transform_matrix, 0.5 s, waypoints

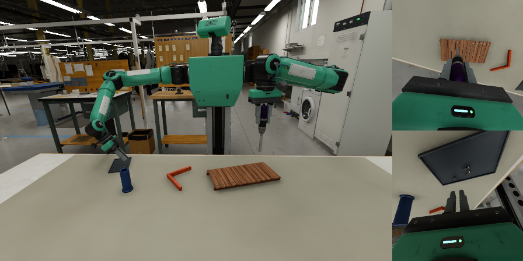R 510 -443 57, -15 54 -83, -97 -26 0, 10. L 560 228 292, 0 0 -100, 28 -96 0, 29. Base. Camera 1316 118 515, -92 -20 -33, -19 98 -4
right matrix: 0.215 -0.966 -0.146 0.510 -0.802 -0.260 0.538 -0.443 -0.558 0.002 -0.830 0.057; gripper: 0.010
left matrix: 0.960 0.281 0.002 0.560 0.281 -0.960 0.004 0.228 0.003 -0.003 -1.000 0.292; gripper: 0.029
base: 0.000 0.000 0.000

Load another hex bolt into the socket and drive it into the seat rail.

right matrix: 0.203 -0.970 -0.134 0.511 -0.808 -0.243 0.537 -0.442 -0.553 -0.001 -0.833 0.043
left matrix: 0.960 0.281 0.002 0.559 0.281 -0.960 0.002 0.228 0.002 -0.002 -1.000 0.293; gripper: 0.000
